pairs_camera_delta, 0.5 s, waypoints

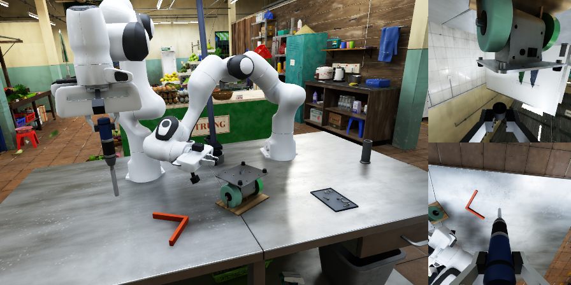R -287 -44 708, 5 95 31, -94 15 -31, 31. L -4 68 989, 94 19 -30, 34 -28 90, 15. Camera 541, -5 -95 -31

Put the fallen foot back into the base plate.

R: position x=+0 y=-1 z=+0 grip=-31 | L: position x=+13 y=+32 z=+8 rotation rx=-2.5 ry=+2.6 rz=-7.6 grip=-15
